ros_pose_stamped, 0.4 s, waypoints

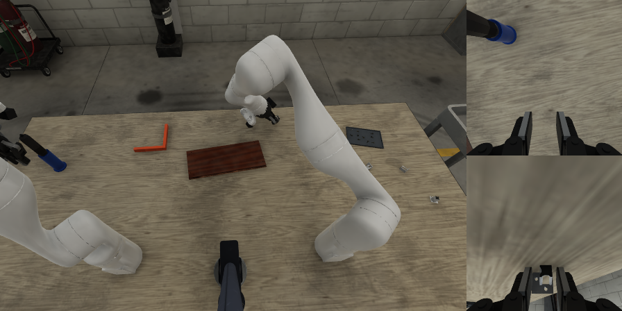R 617 -224 27, 27 -55 -79, 90 44 0, 26. L 301 599 252, 0 0 -100, -21 -98 0, 26. Camera -90 -4 813, 55 -3 -84, -5 -100 0
right_pose: {position: {x: 0.6173, y: -0.2240, z: 0.0268}, orientation: {x: 0.503, y: 0.801, z: -0.171, w: 0.277}}
right_gripper: {position: 0.0257}
left_pose: {position: {x: 0.3009, y: 0.5989, z: 0.2519}, orientation: {x: 0.994, y: -0.108, z: 0.000, w: 0.002}}
left_gripper: {position: 0.0257}

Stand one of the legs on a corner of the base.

right_pose: {position: {x: 0.6173, y: -0.2237, z: 0.0272}, orientation: {x: 0.503, y: 0.801, z: -0.171, w: 0.277}}
right_gripper: {position: 0.0000}
left_pose: {position: {x: 0.3010, y: 0.5989, z: 0.2518}, orientation: {x: 0.994, y: -0.108, z: 0.000, w: 0.002}}
left_gripper: {position: 0.0252}
